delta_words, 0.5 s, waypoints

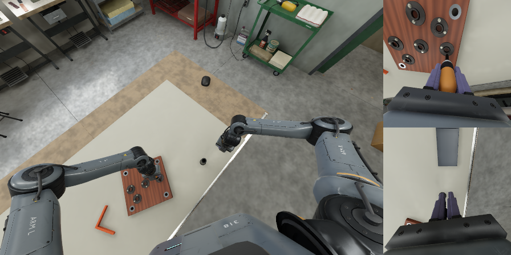R 189 793 173, -1 100 0, 84 1 -54, 9. L -225 859 7, 2 97 -23, 96 4 26, 31. Base. Camera 1024, 0 93 36, 100 0 0

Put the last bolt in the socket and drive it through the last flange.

R right 0 open 1 L right 1 up 2 near 14 tipaway 7 close 31
